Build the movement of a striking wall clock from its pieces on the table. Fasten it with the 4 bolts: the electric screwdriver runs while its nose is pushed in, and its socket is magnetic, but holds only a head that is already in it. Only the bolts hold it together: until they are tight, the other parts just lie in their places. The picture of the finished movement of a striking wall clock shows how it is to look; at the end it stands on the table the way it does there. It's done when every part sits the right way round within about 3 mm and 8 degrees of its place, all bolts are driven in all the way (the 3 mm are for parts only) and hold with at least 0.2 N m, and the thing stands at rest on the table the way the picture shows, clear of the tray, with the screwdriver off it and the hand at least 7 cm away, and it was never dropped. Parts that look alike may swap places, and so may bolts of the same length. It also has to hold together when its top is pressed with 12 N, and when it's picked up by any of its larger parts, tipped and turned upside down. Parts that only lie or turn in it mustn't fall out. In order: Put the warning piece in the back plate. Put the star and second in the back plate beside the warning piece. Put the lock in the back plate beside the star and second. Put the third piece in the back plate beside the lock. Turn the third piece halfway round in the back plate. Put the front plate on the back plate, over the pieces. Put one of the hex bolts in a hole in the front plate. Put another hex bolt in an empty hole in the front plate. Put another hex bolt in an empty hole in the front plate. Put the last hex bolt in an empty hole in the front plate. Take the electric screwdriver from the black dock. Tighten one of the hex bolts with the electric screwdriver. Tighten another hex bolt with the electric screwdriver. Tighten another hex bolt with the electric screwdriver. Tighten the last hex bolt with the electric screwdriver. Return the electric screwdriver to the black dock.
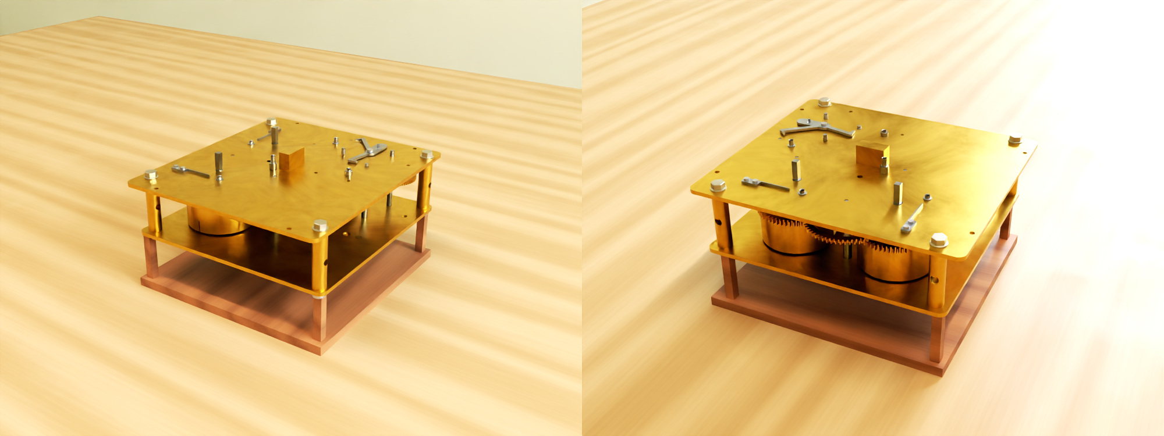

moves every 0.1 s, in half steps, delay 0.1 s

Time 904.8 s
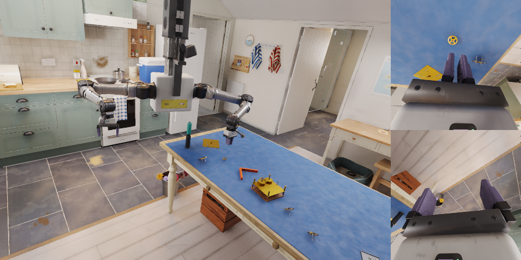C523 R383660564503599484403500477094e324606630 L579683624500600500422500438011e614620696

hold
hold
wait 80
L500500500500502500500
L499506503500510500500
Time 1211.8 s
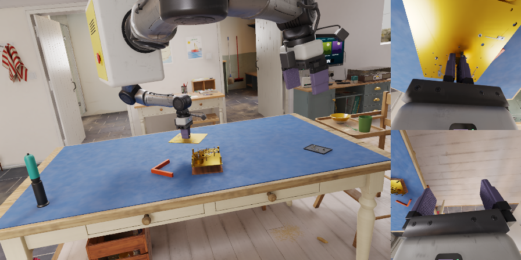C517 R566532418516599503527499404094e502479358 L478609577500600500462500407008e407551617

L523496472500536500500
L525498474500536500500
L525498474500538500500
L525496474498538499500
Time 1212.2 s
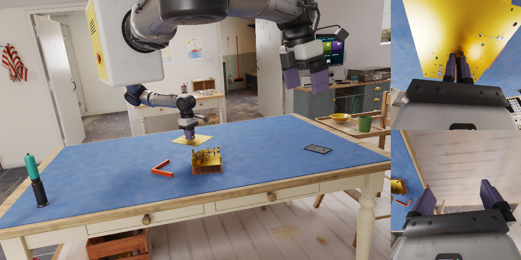C517 R566532418516599503527499404094e502479358 L483609572500600500438500422008e415553615

L525496471498536499500
L523496472500536500500
L526496472500536500500
L526496472500536500500
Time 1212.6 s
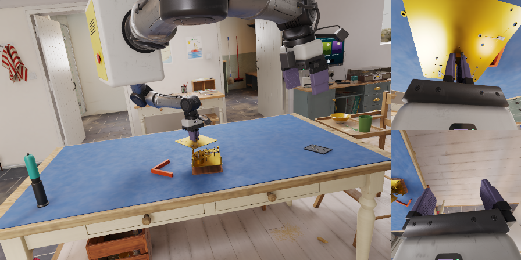C517 R566532418516599503527499404094e502479358 L488609566500600499418500443008e423555614

L525496474500538500500
L523496477498538499500
L522496478498536499500
L519498479500536500500
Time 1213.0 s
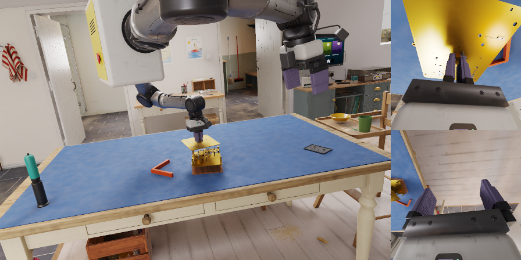C517 R566532418516599503527499404094e501479358 L493609560500600499405500468008e431556612

L518500481500538500500
L518502483500534500500
L520508482500522500500
L520514482500512500500
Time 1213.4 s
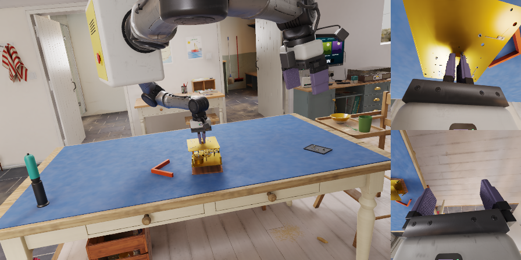C517 R566532418516599503527499404094e502479358 L497610556500600500400500495008e438555611

L511522488
L504522498
hold
hold
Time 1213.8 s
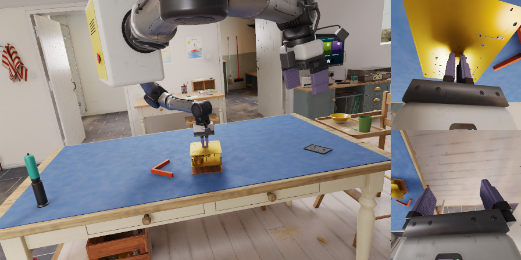C517 R566532418516599503527499404094e502479358 L500615553500600500400500500008e441557608

L500496500
hold
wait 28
L500498507
L502500516
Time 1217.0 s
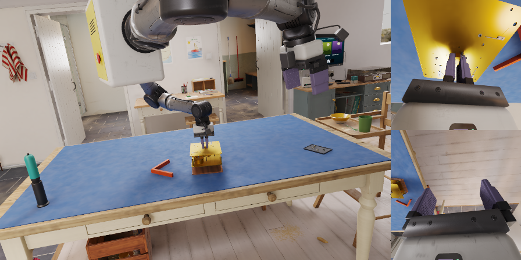C517 R566532418516599503527499404094e501479358 L500615554500600500400500500008e440557608

L502502523498500499500
L502504523
L500506514
L501508506
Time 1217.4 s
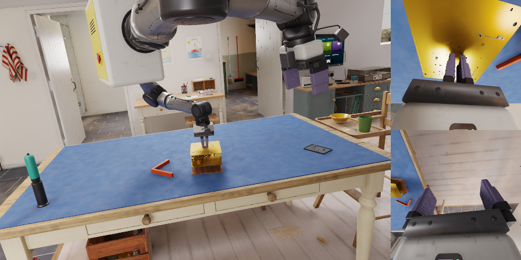C517 R566532418516599503527499404094e501479358 L500616558500600499400500500008e439556610

L499506502
L500504500
L500502500
L502502501
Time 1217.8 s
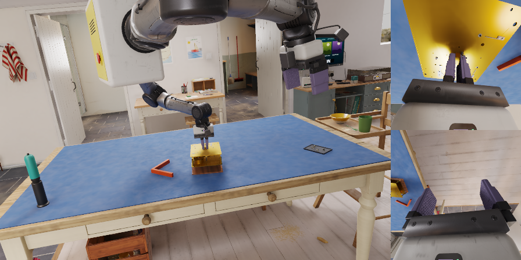C517 R566532418516599503527499404094e501479358 L500618558500600499400500500008e439556610

L502502501
L502502501
L501502498
hold
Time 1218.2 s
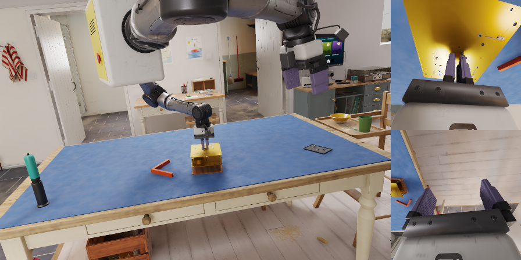C517 R566532418516599503527499404094e501479358 L500619558500600499400500500008e439556610

hold
hold
hold
L500500500
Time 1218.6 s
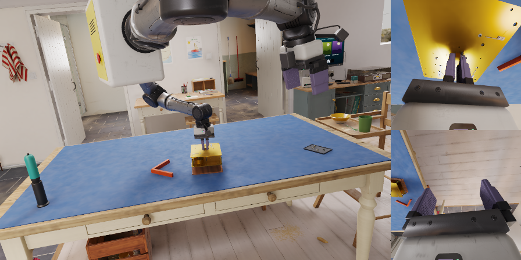C517 R566532418516599503527499404094e501479358 L500619558499600499400499500008e439556610

L501498503
L499498504
L499498502
hold
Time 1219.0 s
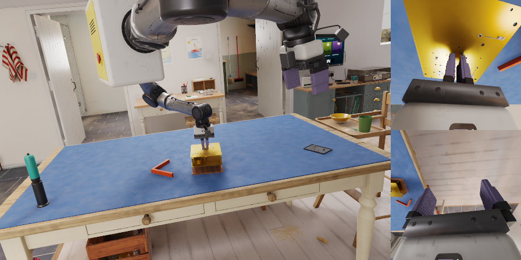C517 R566532418516599503527499404094e501479358 L500619559500600499400500500008e438556610

L503496499
L502496501
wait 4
L499498502
hold
L498496499
hold
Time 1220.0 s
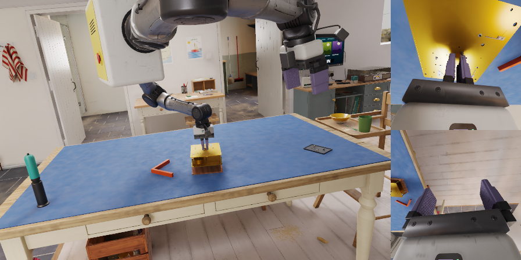C517 R566532418516599503527499404094e501479358 L500619559500600499400500500008e438556610

hold
L501498498
L502500501
L502502501
hold
L500500500
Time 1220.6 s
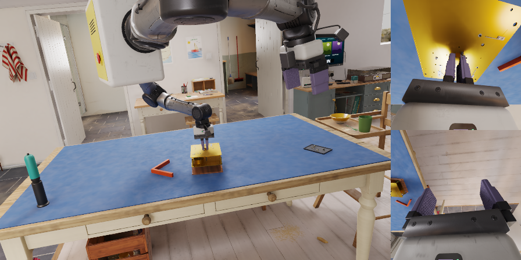C517 R566532418516599503527499404094e501479358 L500619559500600499400500500008e438556610

L502498501
hold
hold
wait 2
L501498503501500496500
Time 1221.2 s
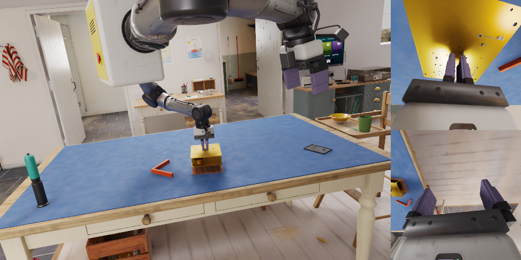C517 R566532418516599503527499404094e501479358 L500620559500600499400500500008e438556610

L501500503500500493500
L502500504500500493500
L502500504500500493500
hold
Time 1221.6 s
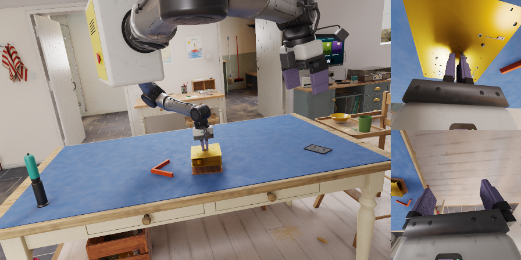C517 R566532418516599503527499404094e501479358 L500620559504600499400504500008e437556610

L502500504
hold
L502500504
L501502503
